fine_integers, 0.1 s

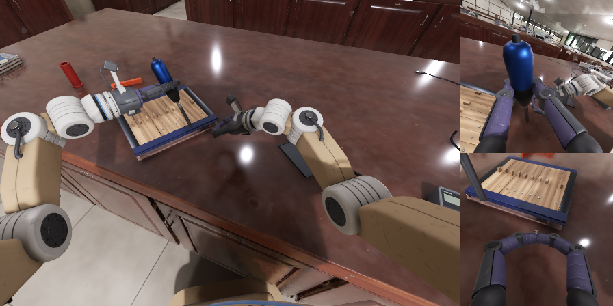R 610 -39 67, 57 59 -58, 72 -70 0, 0, tips 0 -6 129, 0 5 129. L 593 66 243, 50 -87 -5, -79 -48 38, 14, tips 0 -9 150, 0 -39 157. Base. Head -8 50. Camera 106 -10 535, 63 -9 -77, -14 -99 0
60999,-3867,6742,-23137,-9744,-11939,0,0,-550,12903,0,452,12941,59301,6571,24265,16939,-5803,12805,1369,0,-854,15014,0,-3883,15669,0,0,0,-1412,8737

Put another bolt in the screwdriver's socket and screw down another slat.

59834,-1348,6891,-22062,-10082,-12390,0,0,-444,12888,0,25,12566,59340,6827,24217,16749,-5843,12677,34,400,-5842,10819,-400,2650,13776,-16,-14,1,-1402,8737
